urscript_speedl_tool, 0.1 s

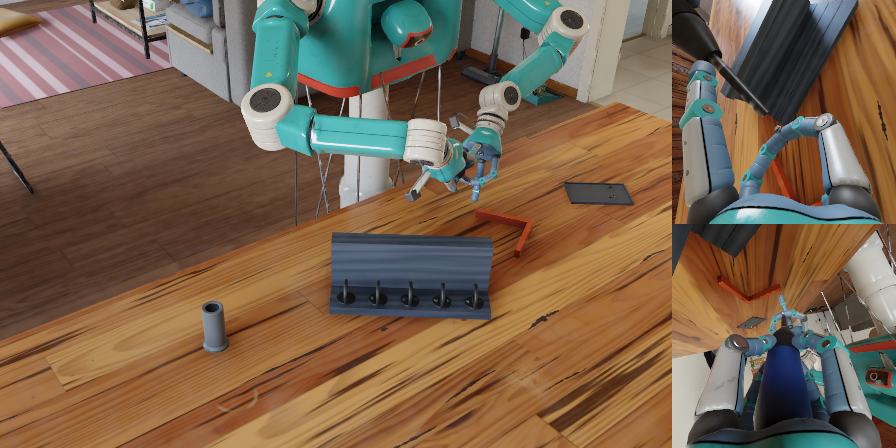R 227 707 1304, 36 61 70, -13 -72 69, 28, tips 0 -20 123, 20 0 122, 0 21 123, -21 0 122. L 285 804 1412, -36 62 -70, -90 -1 45, 0, tips 0 5 111, 86 0 116, 0 -6 111, -87 0 116. Base. Camera 1702, 0 54 84, 100 0 0

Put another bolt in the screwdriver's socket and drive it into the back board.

speedl(in_tool([0.000, 0.004, 0.019, 0.00, 0.00, 0.00]), a=5) # right
rq_move(228) # right
set_thumb([0.000, 0.000, 0.000]) # right
set_index([0.000, 0.000, 0.000]) # right
set_middle([0.000, 0.000, 0.000]) # right
set_ring([0.000, 0.000, 0.000]) # right
speedl(in_tool([0.000, 0.000, 0.000, 0.00, 0.00, 0.00]), a=5) # left
rq_move(255) # left
set_thumb([0.000, 0.000, 0.000]) # left
set_index([0.000, 0.000, 0.000]) # left
set_middle([0.000, 0.000, 0.000]) # left
set_ring([0.000, 0.000, 0.000]) # left
set_base([0.000, 0.000, 0.00])
